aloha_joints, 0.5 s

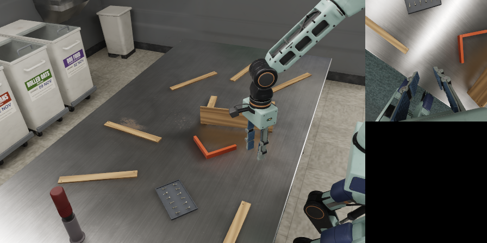R joints -4 14 22 123 -8 45 -22, 380 153 152, 0 -1 -100, 80 -59 1, 47. Torso joints 302. Base. Camera 194 940 859, 40 -70 -59, -89 -46 -6
[-0.074, 0.244, 0.382, 2.144, -0.139, 0.778, -0.386, 0.34, 0.302, 0.000, 0.000, 0.000]

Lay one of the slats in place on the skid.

[-0.304, 0.474, 0.436, 2.006, -0.299, 0.718, -0.334, 0.34, 0.302, 0.000, 0.000, 0.000]
